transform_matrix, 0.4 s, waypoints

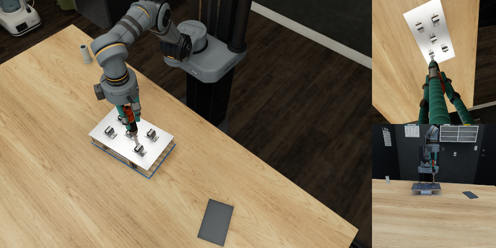R 573 180 281, 0 2 -100, -87 -50 -1, 33. Base. Camera 866 693 1080, -42 -38 -83, -67 74 0
matrix: 0.497 -0.868 -0.003 0.573 -0.868 -0.496 0.021 0.180 -0.019 -0.008 -1.000 0.281; gripper: 0.033
base: 0.000 0.000 0.000

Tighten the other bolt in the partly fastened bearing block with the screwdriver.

matrix: 0.503 -0.864 0.002 0.570 -0.864 -0.503 0.008 0.201 -0.006 -0.006 -1.000 0.276; gripper: 0.000
base: 0.000 0.001 0.000
